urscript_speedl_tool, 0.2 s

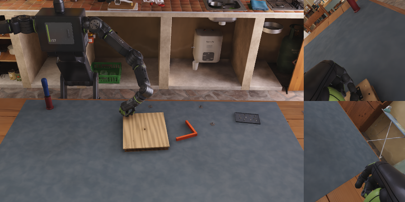R -867 939 1433, 2 100 -2, 50 -2 -87, 16, tips 17 25 107, 17 68 108, 7 44 74, -10 40 66, -21 39 59. L -142 1166 1511, -7 100 -1, 100 7 7, 0, tips 18 -38 106, 19 -55 107, 7 -44 66, -10 -42 58, -21 -41 53. Base. Camera 1201, 1 57 82, 100 -1 0

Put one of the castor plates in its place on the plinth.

speedl(in_tool([0.000, 0.000, 0.000, 0.00, 0.00, 0.00]), a=5) # right
rq_move(211) # right
set_thumb([0.000, 0.000, 0.000]) # right
set_index([0.000, 0.000, 0.000]) # right
set_middle([0.000, 0.000, 0.000]) # right
set_ring([0.000, 0.000, 0.000]) # right
set_little([0.000, 0.000, 0.000]) # right
speedl(in_tool([0.046, -0.011, 0.015, 0.02, -0.03, 0.08]), a=5) # left
rq_move(254) # left
set_thumb([0.000, 0.000, 0.000]) # left
set_index([0.000, 0.000, 0.000]) # left
set_middle([0.000, 0.000, 0.000]) # left
set_ring([0.000, 0.000, 0.000]) # left
set_little([0.000, 0.000, 0.000]) # left
set_base([0.000, 0.000, 0.00])
